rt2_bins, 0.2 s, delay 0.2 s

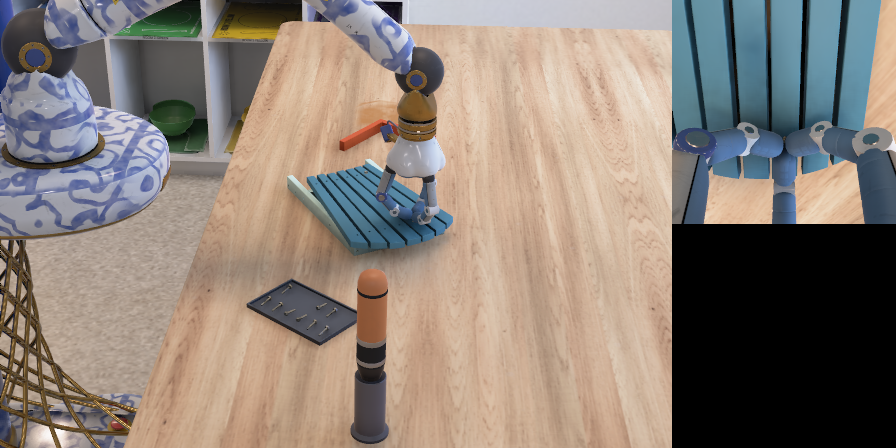R 630 24 41, 0 0 -100, 100 4 0, 4, tips 0 -10 132, 10 5 132, -8 5 133. Base. Camera 632 -1567 903, -7 87 -48, 100 8 0

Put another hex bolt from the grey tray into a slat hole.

0 128 128 130 128 128 128 240 128 128 128 129 129 128 128 128 128 128 128 128
